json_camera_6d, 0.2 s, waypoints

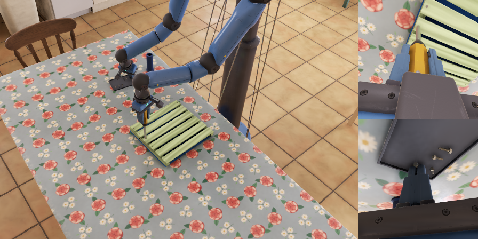R -281 -256 2117, 11 37 92, -93 -28 22, 1. L -163 -5 1654, -2 67 74, 60 -58 55, 29. Base. Camera 1414, 2 -68 -74
{"right": {"position": [-0.281, -0.256, 2.117], "rotation": [-0.338, 0.887, -0.315, -0.935, -0.278, 0.222], "gripper": 0.001}, "left": {"position": [-0.163, -0.005, 1.654], "rotation": [-0.801, -0.454, 0.390, 0.598, -0.582, 0.551], "gripper": 0.029}, "base": [0.000, 0.000, 0.000]}

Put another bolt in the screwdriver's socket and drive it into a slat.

{"right": {"position": [-0.281, -0.257, 2.116], "rotation": [-0.337, 0.887, -0.314, -0.935, -0.277, 0.221], "gripper": 0.000}, "left": {"position": [-0.161, -0.003, 1.656], "rotation": [-0.801, -0.454, 0.390, 0.598, -0.581, 0.552], "gripper": 0.000}, "base": [0.000, 0.000, 0.000]}
